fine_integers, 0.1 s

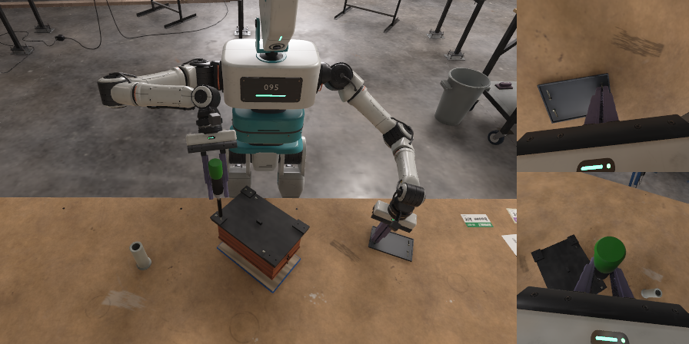R 525 -153 1091, 65 12 -75, 18 -98 0, 30. L 467 384 776, -5 -11 -99, -38 -92 12, 3. Base. Camera 1087 -64 1767, -69 2 -72, 1 100 2
52495,-15320,109122,-28689,-2624,-10860,2951,46673,38423,77643,29643,-5955,-352,284,0,0,0

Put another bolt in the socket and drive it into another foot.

52503,-15319,108829,-28733,-2614,-10732,48,46820,38552,77646,29876,-6004,-249,638,1,-9,-4
